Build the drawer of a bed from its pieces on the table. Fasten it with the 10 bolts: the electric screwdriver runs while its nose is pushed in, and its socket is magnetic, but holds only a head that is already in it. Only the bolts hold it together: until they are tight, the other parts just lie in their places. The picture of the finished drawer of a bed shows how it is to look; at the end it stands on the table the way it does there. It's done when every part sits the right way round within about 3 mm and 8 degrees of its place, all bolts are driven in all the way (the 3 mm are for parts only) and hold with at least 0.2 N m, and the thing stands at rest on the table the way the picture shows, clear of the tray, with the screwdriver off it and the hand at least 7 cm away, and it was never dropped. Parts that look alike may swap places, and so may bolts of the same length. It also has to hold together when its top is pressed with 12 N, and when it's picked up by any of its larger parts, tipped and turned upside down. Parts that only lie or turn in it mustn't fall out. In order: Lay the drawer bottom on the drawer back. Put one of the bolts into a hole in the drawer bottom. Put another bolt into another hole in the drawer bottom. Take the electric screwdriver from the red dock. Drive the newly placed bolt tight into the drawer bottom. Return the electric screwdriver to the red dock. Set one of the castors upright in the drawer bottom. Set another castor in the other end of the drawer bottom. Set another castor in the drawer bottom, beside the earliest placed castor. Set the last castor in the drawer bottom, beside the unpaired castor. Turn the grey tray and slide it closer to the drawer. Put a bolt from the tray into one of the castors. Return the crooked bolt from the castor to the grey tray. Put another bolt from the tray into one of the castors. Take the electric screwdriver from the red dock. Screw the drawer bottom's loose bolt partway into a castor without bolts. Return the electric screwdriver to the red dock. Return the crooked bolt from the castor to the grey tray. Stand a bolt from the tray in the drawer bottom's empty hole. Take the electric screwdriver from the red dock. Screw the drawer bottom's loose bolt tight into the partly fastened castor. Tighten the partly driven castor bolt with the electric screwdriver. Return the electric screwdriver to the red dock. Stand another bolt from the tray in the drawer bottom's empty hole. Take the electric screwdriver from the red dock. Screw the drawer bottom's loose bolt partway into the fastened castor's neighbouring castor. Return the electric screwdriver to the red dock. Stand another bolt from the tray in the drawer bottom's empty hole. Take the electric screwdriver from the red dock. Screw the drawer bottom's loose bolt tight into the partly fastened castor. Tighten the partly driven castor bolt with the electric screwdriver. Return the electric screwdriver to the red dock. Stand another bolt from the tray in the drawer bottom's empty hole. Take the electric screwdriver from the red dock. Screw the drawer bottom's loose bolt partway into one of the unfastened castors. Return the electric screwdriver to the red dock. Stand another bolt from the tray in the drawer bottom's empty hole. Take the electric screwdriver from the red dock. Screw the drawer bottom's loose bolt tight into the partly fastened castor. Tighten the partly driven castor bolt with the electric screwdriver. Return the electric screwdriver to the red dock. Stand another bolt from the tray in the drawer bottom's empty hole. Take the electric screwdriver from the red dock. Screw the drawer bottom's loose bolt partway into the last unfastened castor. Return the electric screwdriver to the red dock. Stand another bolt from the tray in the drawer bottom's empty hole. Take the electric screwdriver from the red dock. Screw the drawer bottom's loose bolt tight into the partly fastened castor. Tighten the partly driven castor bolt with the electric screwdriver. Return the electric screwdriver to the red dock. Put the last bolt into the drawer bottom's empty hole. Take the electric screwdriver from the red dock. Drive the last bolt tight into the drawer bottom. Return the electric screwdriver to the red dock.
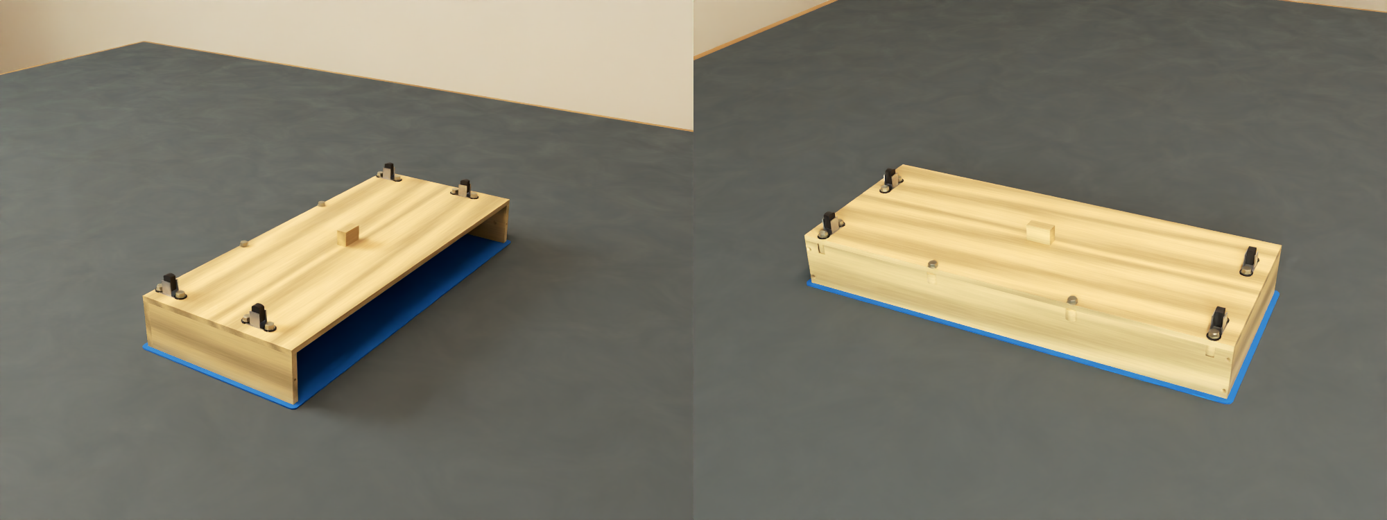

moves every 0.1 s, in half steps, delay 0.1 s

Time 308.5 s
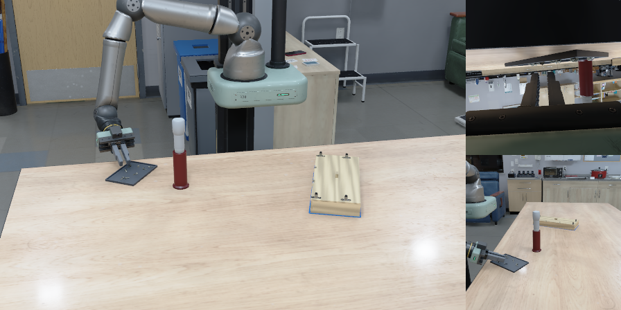C523 R416688669538538416591500541012e416582744

R502520496
R500516500
R500510500
hold
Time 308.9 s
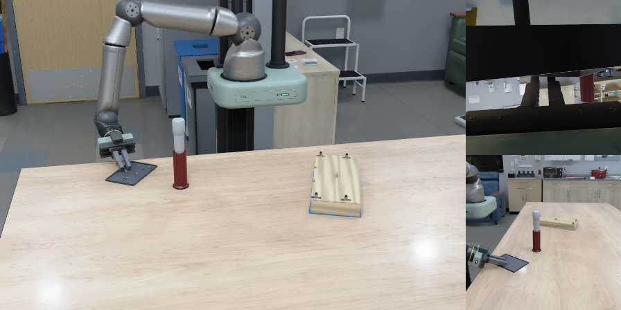C523 R416691668538537415591500541012e416585743

R500504500
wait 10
R500502503
hold
R500504503
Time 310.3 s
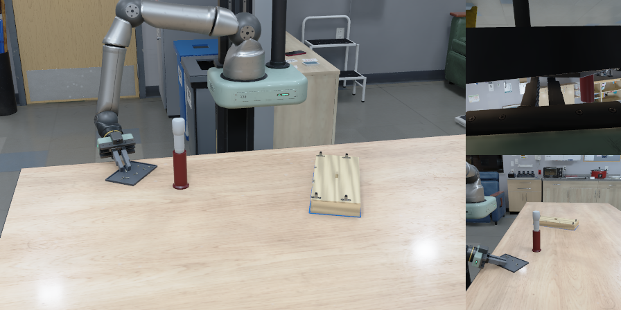C523 R416691669538537415591500541012e415585743

R501504502
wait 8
R500504500501500502488
hold
hold
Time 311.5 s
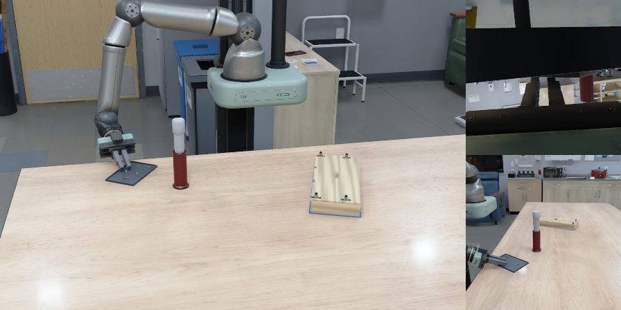C523 R416691669538537415591501541006e415585743

R501504502502500499500
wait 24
R501496502
R501474502
R500448500501498502500
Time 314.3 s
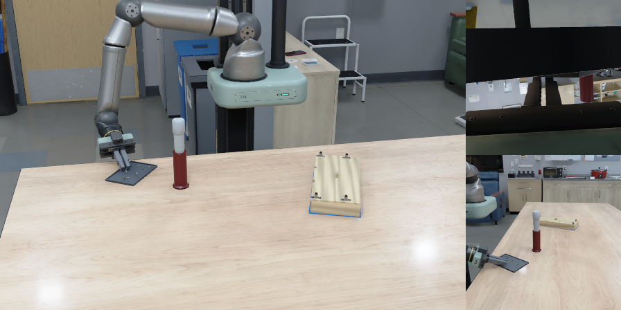C523 R416690669538537415591500541006e416582744

R497426500504496502500
R499412498507494502500e528414503
R500402497508492504500
R499400498509490505500
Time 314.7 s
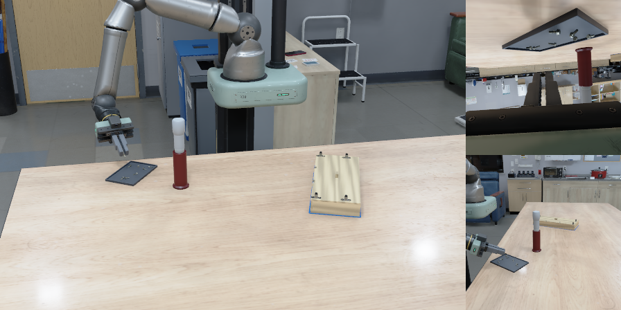C523 R415673669540542418590500544006e422564744

R500400497514488507500
R503400497516486507500
R503400495515484509500
R510400490515484509500
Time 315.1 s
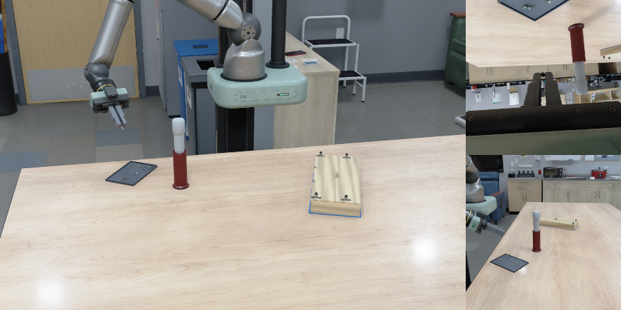C523 R416650668544552427585500552006e436544740

R521404488516484510500
R537410482515486511500
R551420476513486510500
R564432471513484510500
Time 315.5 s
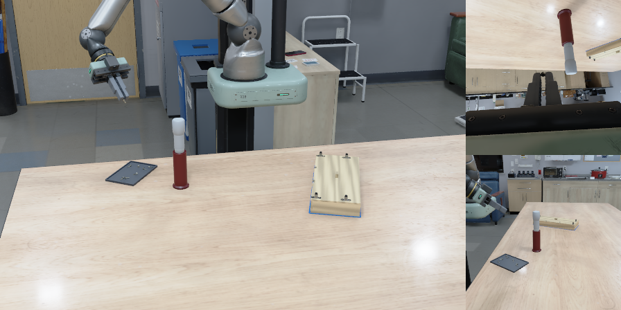C523 R422630665547564439579501561006e452530737

R576448463515484511500
R586464460515486511500
R589480457515486511500
R591492456513484513500
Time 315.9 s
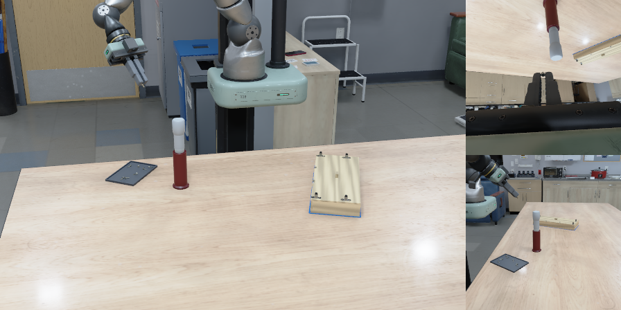C523 R439620657547574452572500570006e467522734

R592498455513484513500
R594498456513486513500
R592498458511486514500
R589498457511486514500
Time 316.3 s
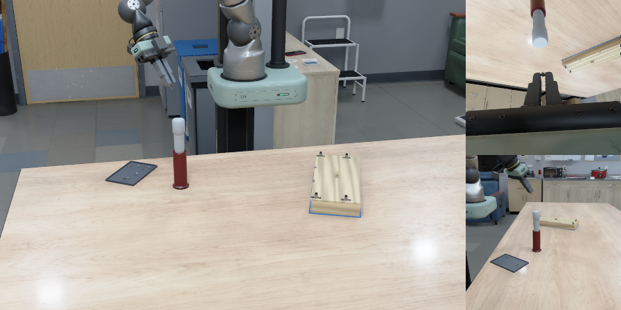C523 R460619648544582465563499578006e477519730

R588500459511486514500
R588500459510486515500e531500477
R591500459510486515500
R589500457509486514500
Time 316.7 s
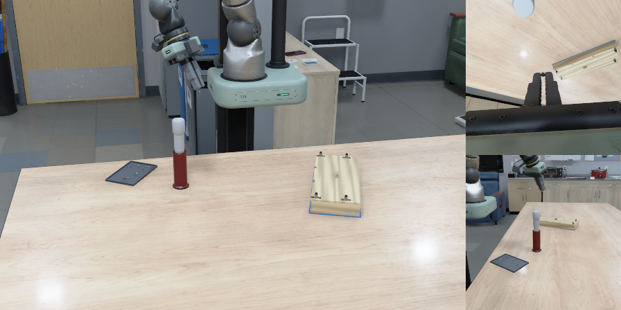C523 R480619639538590476554499584006e485519724

R591500456509486514500
R591500459508486516500
R589500460508486516500
R588500459508486516500
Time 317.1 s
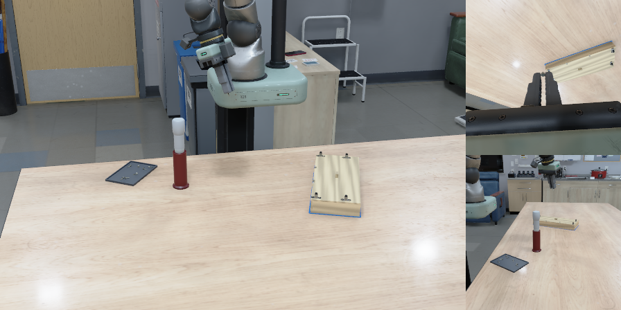C523 R500619630529595487545499589006e494521716

R591500456507486515500
R594500456507486515500
R592500455506486516500
R591506456507486518500
